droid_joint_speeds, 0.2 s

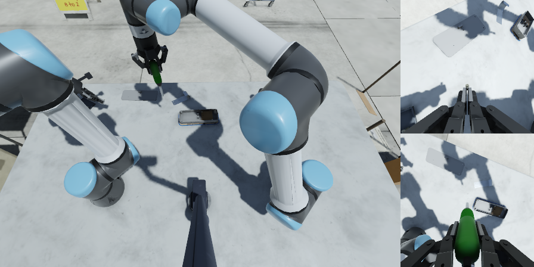R joints 45 31 52 82 90 25, 465 171 338, 0 -1 -100, 34 -94 1, 31. L joints -43 9 119 105 67 88, 497 516 102, 2 -54 -84, -69 -62 38, 2. Camera -96 -1 845, 46 -1 -89, -2 -100 0

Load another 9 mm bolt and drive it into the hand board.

[0.18, 0.60, -1.19, -0.56, -0.01, 0.58, 0.75, 0.09, -0.06, 0.14, -0.52, -0.55, -0.97, 1.00]
